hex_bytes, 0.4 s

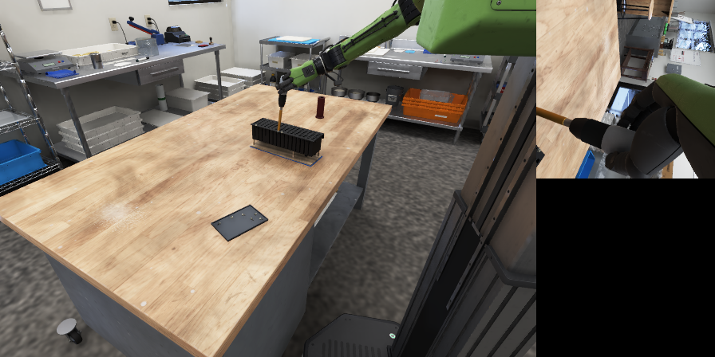R 57 317 1126, -66 52 55, -64 1 -77, 27, tips 19 25 124, 23 68 125, 6 65 125, -10 43 55. Base. Camera 606, 0 54 84, 100 0 0

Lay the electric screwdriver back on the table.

7A77F87C17927FB7BEE027F27F4801800800800800800800800800800800800800
